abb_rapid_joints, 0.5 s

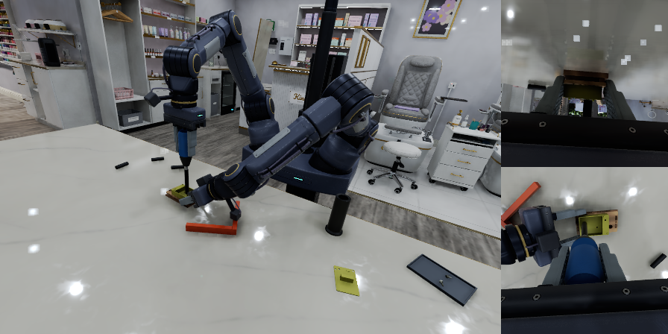R joints -13 34 -3 78 -19 72 20, 533 -169 937, 0 0 -100, -5 -100 0, 37. L joints -10 69 11 76 42 37 66, 528 -159 779, -4 -82 -58, 100 -5 0, 51. Torso joints 430. Base. Camera 979 290 1192, -79 -44 -43, -52 85 8
T_ROB_R: MoveAbsJ [-13.3,34.5,-3.2,78.3,-18.8,71.7,20.1], vmax, fine, tool0;
T_ROB_R: g_MoveTo 37.3;
T_ROB_L: MoveAbsJ [-9.9,69.0,11.3,76.1,42.0,37.0,66.3], vmax, fine, tool0;
T_ROB_L: g_MoveTo 50.5;
Set_torso [430.3];
Set_base [0.0,0.0,0.0];

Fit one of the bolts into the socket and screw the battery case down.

T_ROB_R: MoveAbsJ [-12.9,34.7,-3.4,79.3,-18.9,70.5,20.1], vmax, fine, tool0;
T_ROB_R: g_MoveTo 0.0;
T_ROB_L: g_MoveTo 40.9;
Set_base [0.0,-0.1,0.0];
